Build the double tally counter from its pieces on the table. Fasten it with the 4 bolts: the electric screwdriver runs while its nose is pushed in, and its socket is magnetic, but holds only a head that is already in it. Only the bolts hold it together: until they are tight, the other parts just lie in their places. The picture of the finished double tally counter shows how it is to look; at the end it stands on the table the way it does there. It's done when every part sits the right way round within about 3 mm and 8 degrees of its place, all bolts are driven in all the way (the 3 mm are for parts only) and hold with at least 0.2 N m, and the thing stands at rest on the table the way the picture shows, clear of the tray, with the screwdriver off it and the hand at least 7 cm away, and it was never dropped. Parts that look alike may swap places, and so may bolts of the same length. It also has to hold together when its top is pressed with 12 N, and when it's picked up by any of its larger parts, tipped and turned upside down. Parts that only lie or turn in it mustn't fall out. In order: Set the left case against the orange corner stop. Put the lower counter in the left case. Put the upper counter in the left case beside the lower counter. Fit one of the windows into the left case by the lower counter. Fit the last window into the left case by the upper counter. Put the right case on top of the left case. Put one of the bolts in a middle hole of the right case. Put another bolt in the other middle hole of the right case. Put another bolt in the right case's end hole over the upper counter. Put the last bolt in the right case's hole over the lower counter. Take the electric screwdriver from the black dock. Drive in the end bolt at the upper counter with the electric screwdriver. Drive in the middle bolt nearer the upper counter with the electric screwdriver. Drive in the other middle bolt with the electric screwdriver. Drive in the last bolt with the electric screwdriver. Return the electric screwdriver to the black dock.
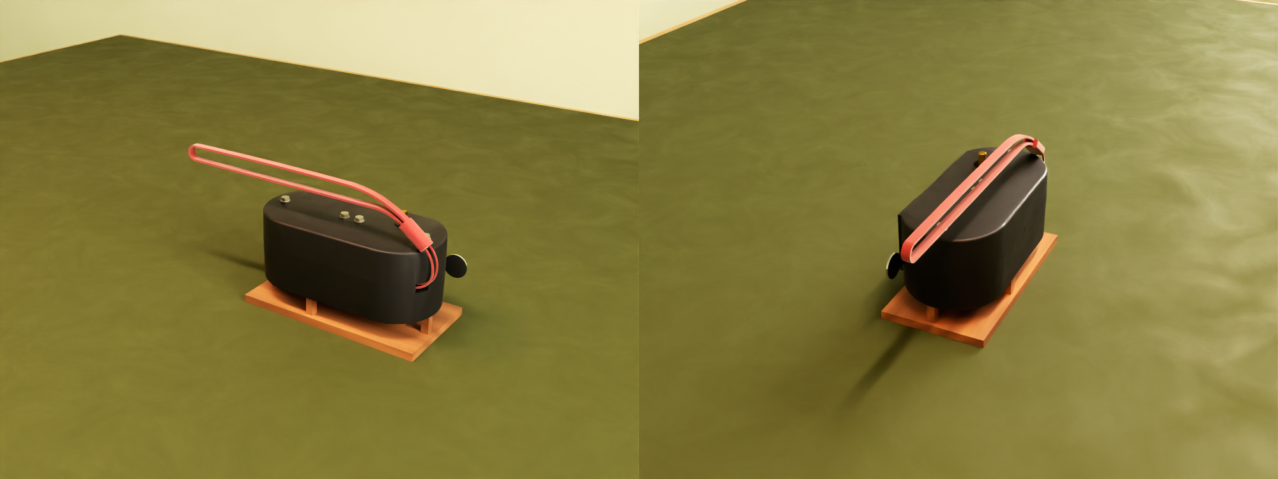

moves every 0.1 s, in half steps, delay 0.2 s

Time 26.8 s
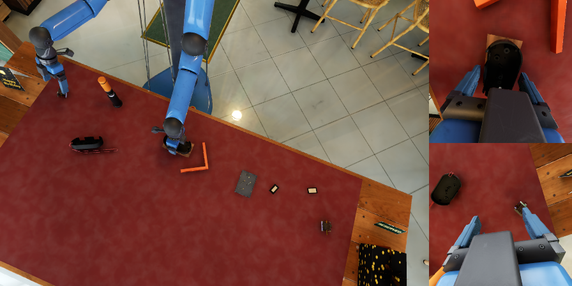C572 R343745390480593469416500555094e400690474 L476778337500600500464500407086e495683406

L500454500
L500452502
L500458500
L500472500
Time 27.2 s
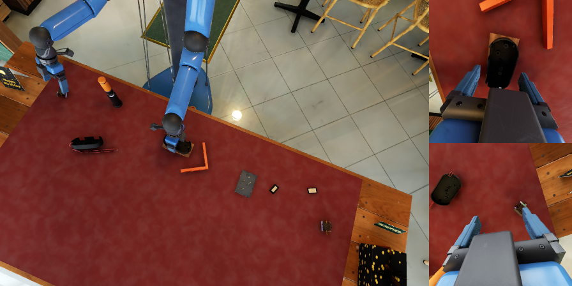C572 R343745390480593469416500555094e400690474 L476768337500600500464500407086e497685411

L500486500
L500494500
hold
hold
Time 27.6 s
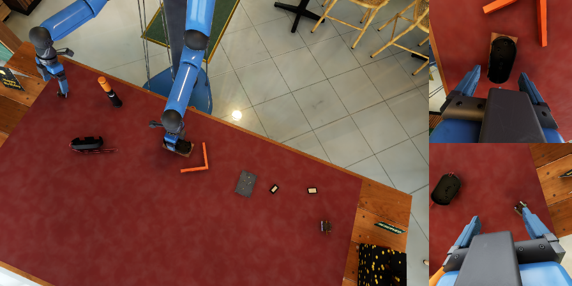C572 R343745390480593469416500555094e400690474 L476763338500600500464500407086e497685413

hold
hold
L500500500
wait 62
R500498500500500500493
R498492494498500502500
R495484486494500504472
R493472474488500506500
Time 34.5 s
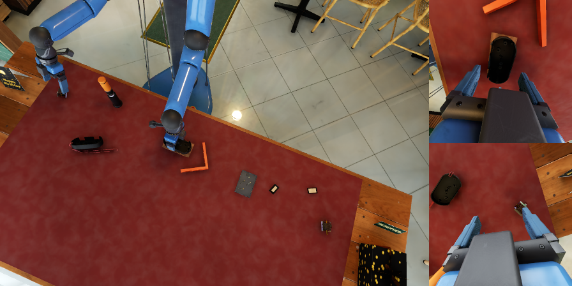C572 R343745390480593469416500555094e400690474 L476763337500600500464500407086e497685413

R488458460484500511460
R486450452480500513472
R484444449478500513465
R482442447479500515500
